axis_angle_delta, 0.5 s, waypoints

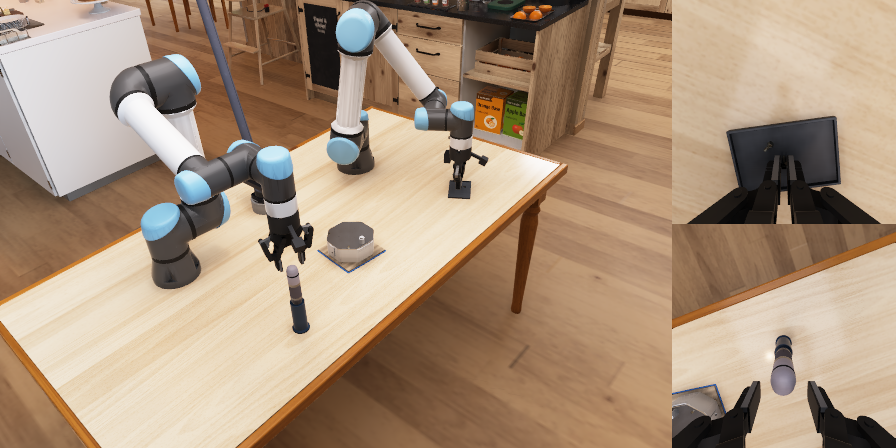R 534 -332 238, 0 0 -100, -34 -94 0, 50. L 481 506 31, 1 0 -100, 39 -92 1, 6. Camera 1403 -985 1093, -59 56 -58, 72 69 -8

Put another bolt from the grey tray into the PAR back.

right position: 0.0 0.0 0.0
left position: 0.0 -0.1 0.3; rotation: 0.00 0.00 1.00 38.8; gripper: 0.0
